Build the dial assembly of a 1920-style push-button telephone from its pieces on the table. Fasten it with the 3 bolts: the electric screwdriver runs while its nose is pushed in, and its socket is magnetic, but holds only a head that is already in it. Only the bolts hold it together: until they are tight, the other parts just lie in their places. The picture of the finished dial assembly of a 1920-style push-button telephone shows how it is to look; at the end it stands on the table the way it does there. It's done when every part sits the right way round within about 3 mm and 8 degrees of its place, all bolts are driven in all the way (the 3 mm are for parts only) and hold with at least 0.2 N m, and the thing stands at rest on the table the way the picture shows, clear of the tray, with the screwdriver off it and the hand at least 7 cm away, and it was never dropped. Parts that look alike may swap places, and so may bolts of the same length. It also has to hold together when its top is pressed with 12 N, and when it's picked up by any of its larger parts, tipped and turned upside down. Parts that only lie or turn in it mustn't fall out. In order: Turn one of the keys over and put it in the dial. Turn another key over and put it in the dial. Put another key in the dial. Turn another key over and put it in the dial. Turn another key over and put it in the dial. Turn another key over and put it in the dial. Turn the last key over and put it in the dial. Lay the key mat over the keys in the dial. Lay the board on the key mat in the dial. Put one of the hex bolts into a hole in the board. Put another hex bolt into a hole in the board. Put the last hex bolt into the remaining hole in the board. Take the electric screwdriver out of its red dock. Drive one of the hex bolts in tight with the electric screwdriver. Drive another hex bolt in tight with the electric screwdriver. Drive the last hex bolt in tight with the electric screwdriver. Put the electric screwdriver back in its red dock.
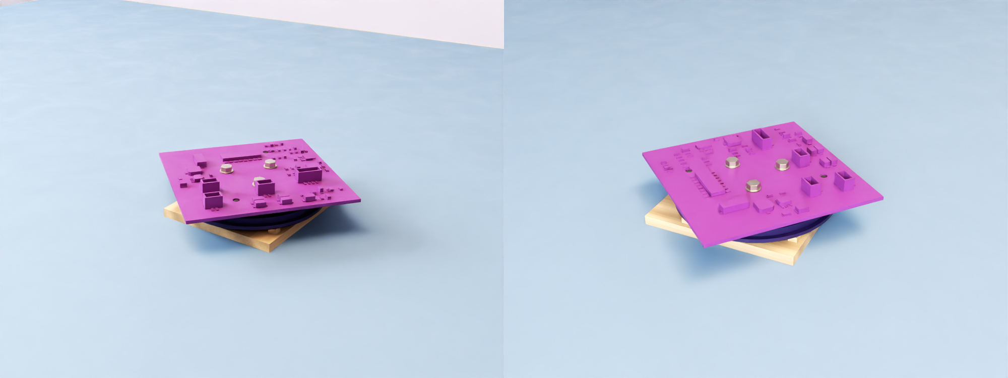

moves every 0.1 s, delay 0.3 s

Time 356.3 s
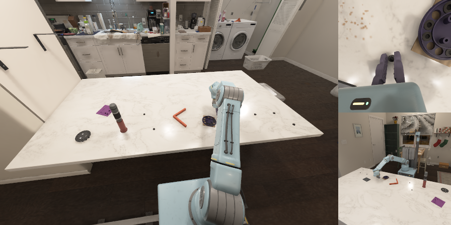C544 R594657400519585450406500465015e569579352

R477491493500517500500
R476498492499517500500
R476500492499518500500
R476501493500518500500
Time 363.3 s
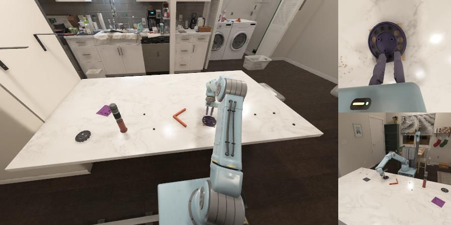C544 R570649393489585448402500520020e565569348

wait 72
R502500500
R510500502500505500500
R519500504500510500500
R526500505500514500500
R528500505500515500503
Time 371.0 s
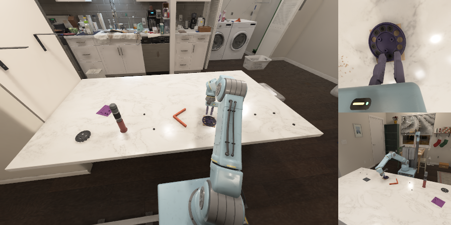C544 R571649394488585448403500523020e566569348

R530500505500516500500
R530499504500516500500
R530499504500517500500
R529499505501516500500
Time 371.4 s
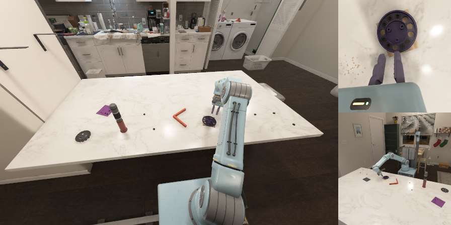C544 R583649396477585452410500544023e574574348

R529499505500516500500
R527499505500515500500
R520501504500511500500
R513501502500507500500
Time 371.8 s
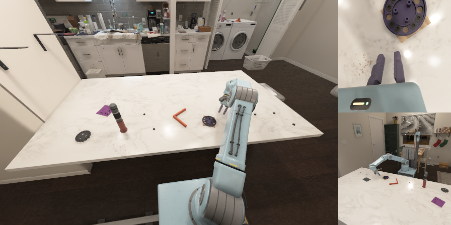C544 R597648398466585460424500565022e583580348

R506501501500503500500
hold
hold
hold
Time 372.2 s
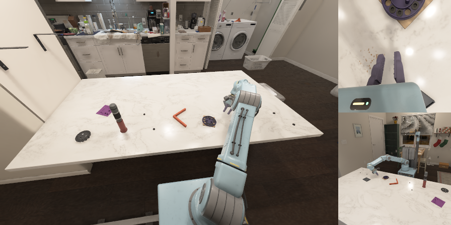C544 R603649399461585464432500573023e587584348

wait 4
B500496500
B500486500
B500473500
B500462500
R501500500 B500453500
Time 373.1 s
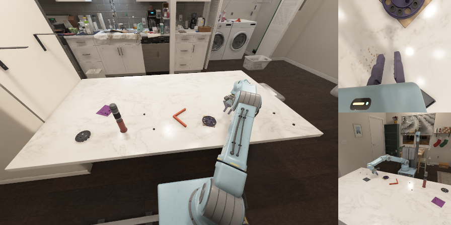C544 R603649400461585464432500573023e589584348

B500445500
B500441501
B500440501
B500442500
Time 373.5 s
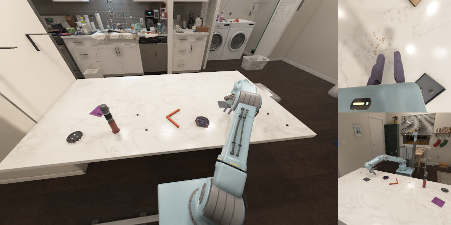C544 R603649400461585464432500573023e591584348

B500445500
B500451500
B500461500
B500472500
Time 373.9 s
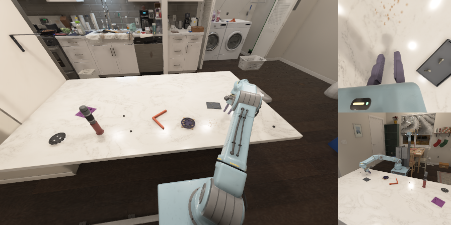C544 R603649400461585464432500573023e590584348

B500483500
hold
hold
hold
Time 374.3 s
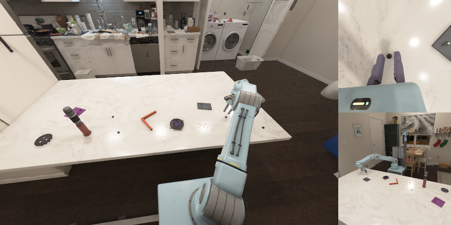C544 R603649400461585464432500573023e588584348

hold
hold
hold
hold
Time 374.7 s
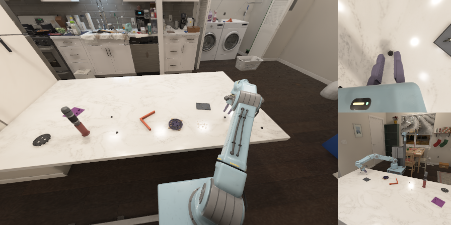C544 R603649400461585464432500573023e587584348

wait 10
R500503500
R501508500
R501510500
R501510500
R501507500
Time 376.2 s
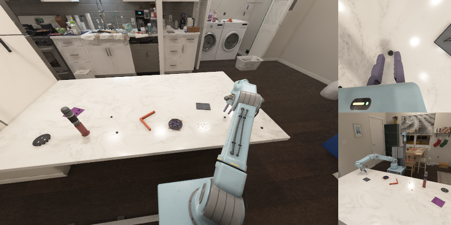C544 R603650400461585464432500573023e587585348

hold
R500500500
hold
hold
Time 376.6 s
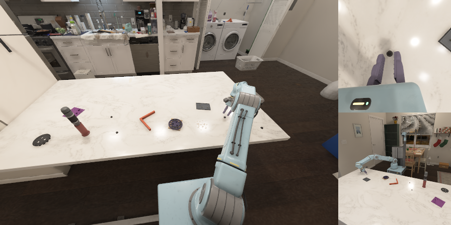C544 R603653400461585464432500573023e588586348

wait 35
R500501499500497500500
R500502497500492500500
R499503496500487500500
R498503496500485500500
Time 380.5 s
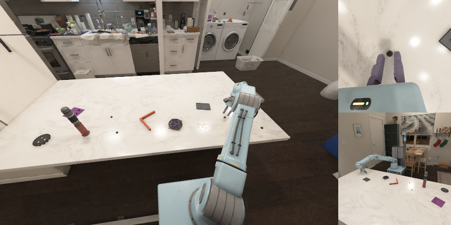C544 R603653399461585464432500573023e588586348

R499504496500484500500
R500503496500484500500
R500503496500484500500
R500503497500485500500
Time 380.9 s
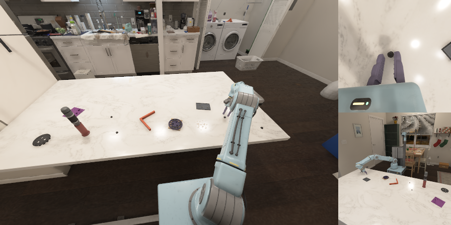C544 R603654398469585457419500558023e585587349

R500506498500490500500
R500509499500495500500
R500508499
hold
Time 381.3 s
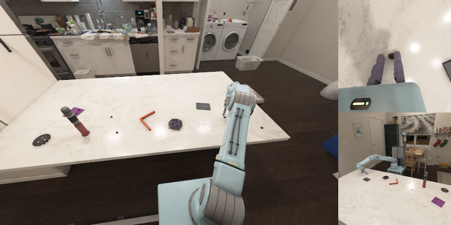C544 R603656396480585451407500538023e583586350

hold
R500500500500500500489
hold
hold
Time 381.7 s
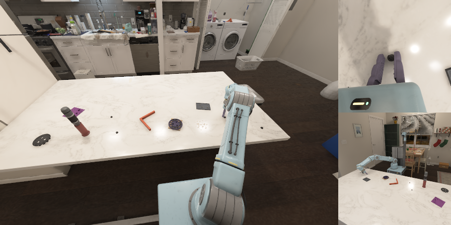C544 R603659396481585450406500535023e583587351

hold
hold
R500500500500500500493
hold
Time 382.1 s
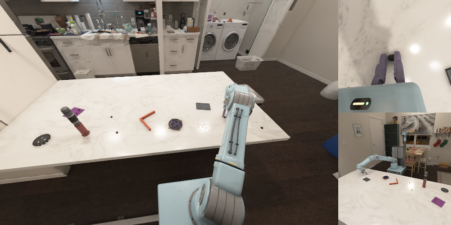C544 R603659396481585450406500535016e583587351

hold
hold
hold
hold
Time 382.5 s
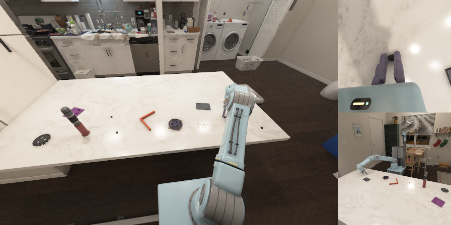C544 R603659396481585450406500535016e583587351

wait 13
R500494500
R500482500
R492474499500501499500
R477476497500503500500
R463483496500504500500
R453491494500505500500
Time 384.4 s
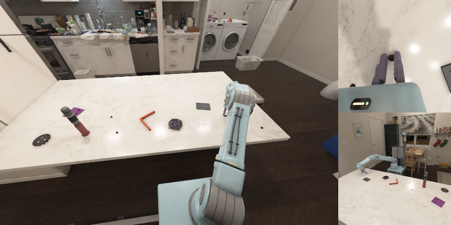C544 R602652396481585451407500536016e581583349

R448498493500506500500
R449500494500506500500
R449500494500506500500
R449500494500506500500
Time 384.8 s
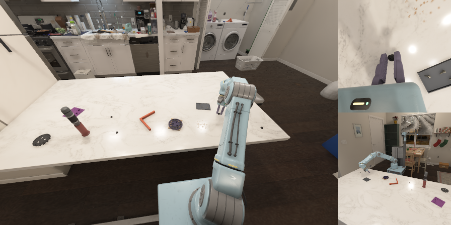C544 R583648393478585452410500543016e573570346

R449501494500506500500
R450501494500506500500
R450500494500506501500
R449499494500506501500
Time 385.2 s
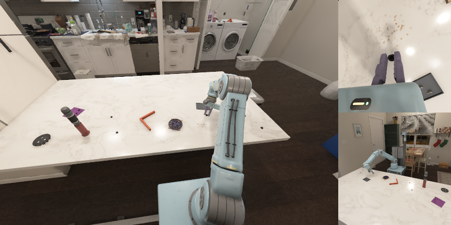C544 R560648390474585455414500551016e562562344

R450499494500506500500
R450499494500506500500
R452499495500506500500
R453500495500506500500
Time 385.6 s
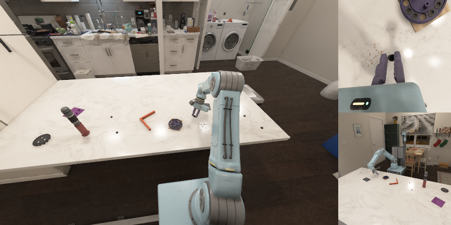C544 R537648387469585457419500559016e552557342

R461503496500504500500
R478511498500502500500
R491513499
R498507499
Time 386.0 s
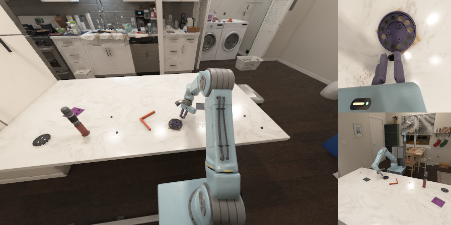C544 R518648384466585460424500565016e542555340

hold
hold
hold
hold
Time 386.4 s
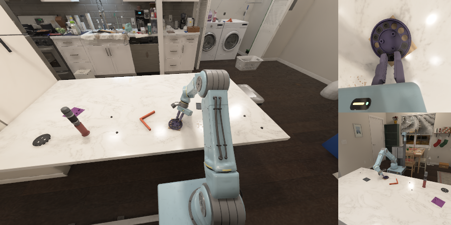C544 R515652384466585460425500566016e541557341

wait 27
R499503501
R499508501500501501500
R500510500
R500508500
R500505500
R500502500
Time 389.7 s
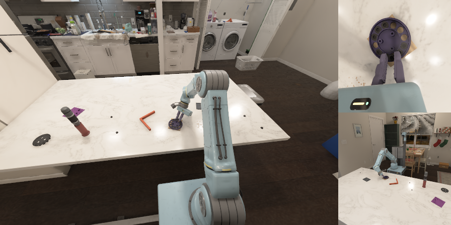C544 R515654384465585460425500566016e541558343

hold
hold
hold
hold
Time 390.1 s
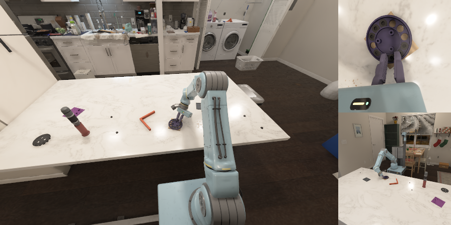C544 R515656384465585460425500566016e541559343

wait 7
R500500500500500500515
R500500500500500500504
hold
R500500501
R499499501
R498494501
R498489502
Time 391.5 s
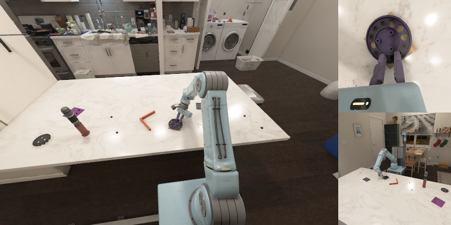C544 R515656384465585460425500566020e541559343

R496485503
R495485504
R496491503
hold
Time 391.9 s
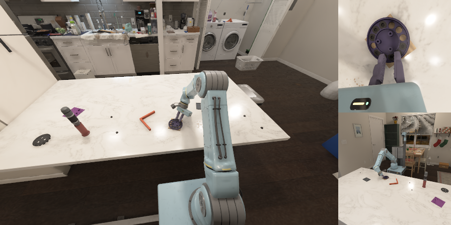C544 R514652385465585461425500566020e541557342

hold
hold
hold
hold
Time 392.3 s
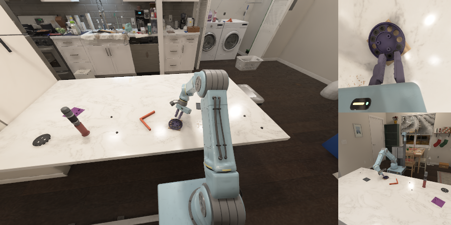C544 R513649386465585460425500566020e540557341

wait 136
R503500500500501500500
R511500500499504501500
R521500501499509502500
R531500502498513502500
R537500503498516502500
R540499503498518503500
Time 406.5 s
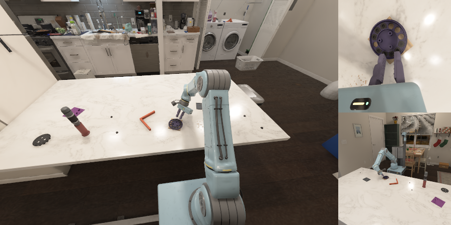C544 R518649386461584462430499571020e544556341

R540498502498519503500
R540499502498518503500
R541499502499518504500e530499494
R542499502499518504500
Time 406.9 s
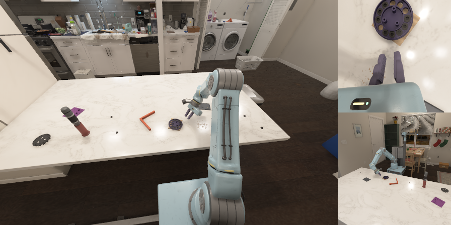C544 R535649388448581472452500588020e554555340

R543500502499518503500
R542501502499518503500
R544500502499518504500
R543500503500518504500
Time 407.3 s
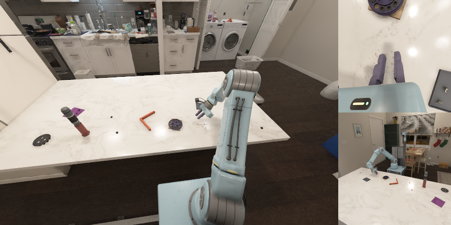C544 R553649389438577486478499597020e567555337

R543500504500519504500
R544499503500519504500
R544499503501518503507
R543499503501518503500
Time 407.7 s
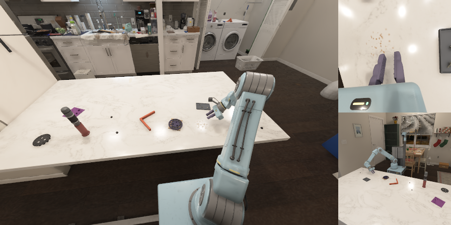C544 R573649390432574504506500600020e578557335

R544499504501519504500
R544500504502518504500
R544501503502518503500
R544499503502519503500
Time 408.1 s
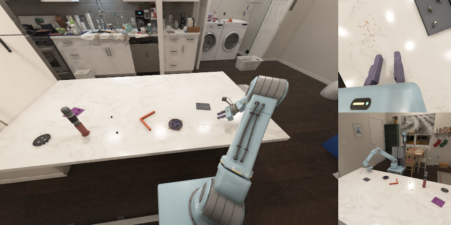C544 R592648392432570524534500594027e588559331

R543498503502518503500
R545499503502518503500
R544500503503518503500
R544499503503519502500
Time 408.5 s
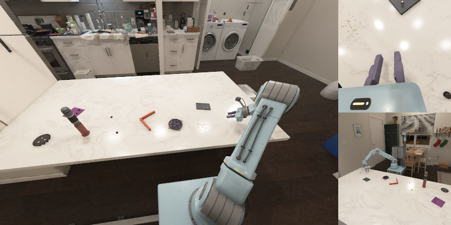C544 R612648394439565544559500581027e596563329

R545500504503519502500
R546500504503519502500
R546500503503519502500
R545499502504518501500
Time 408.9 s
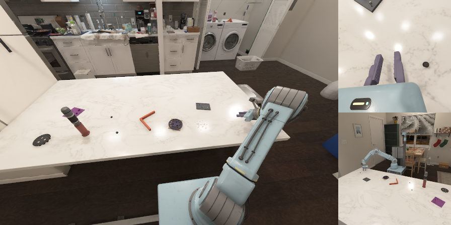C544 R631648396451561562579500562027e603567326

R539502502503516501500
R523510501502510500500
R508514501501504500500
R501509500
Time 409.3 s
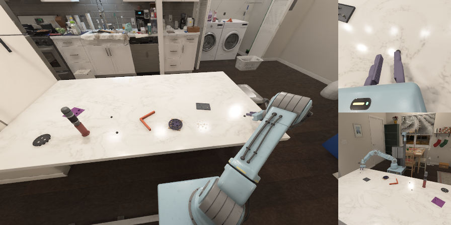C544 R651648397468557576592500539027e609572325

R500502500
hold
hold
hold
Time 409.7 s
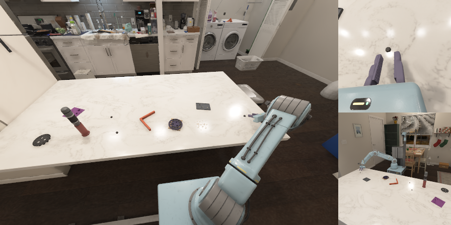C544 R653651397471556578594500535027e611575325

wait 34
R497502503
R492506508
R488510513
R489512514
R491513511
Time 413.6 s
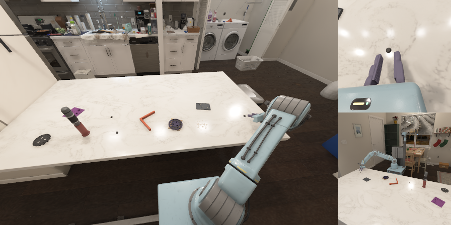C544 R651653399471556577594500535027e610575326

R495513506
R499508502
R501504500
hold
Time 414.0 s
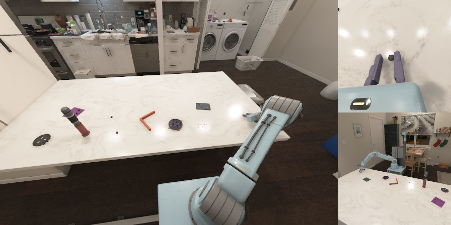C544 R647657403471556577594500535027e609577329

hold
R500500500500500500483
hold
hold
hold
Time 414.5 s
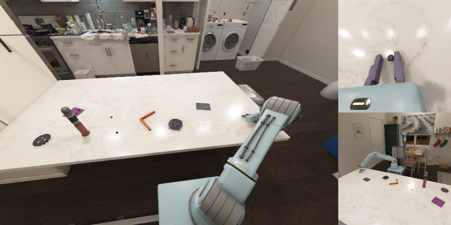C544 R648659403471556578594500535027e609579330

hold
hold
hold
hold
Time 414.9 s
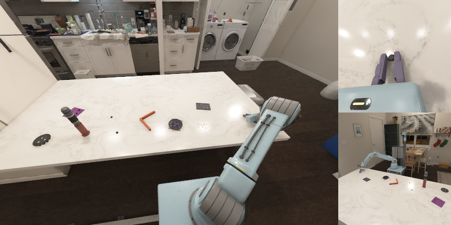C544 R648659403471556578594500535016e609579330

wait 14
R500497500
R498486499
R493477499498500499500
R478480499491498496500
R462491500486497494500
R453498501484496494500
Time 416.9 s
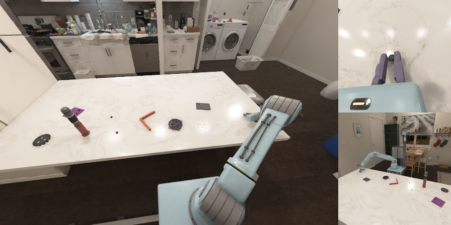C544 R646654403471557577594500535016e607574329

R452502500483496494500
R452503500482496493500
R451503500482496492500
R452502500483496492500
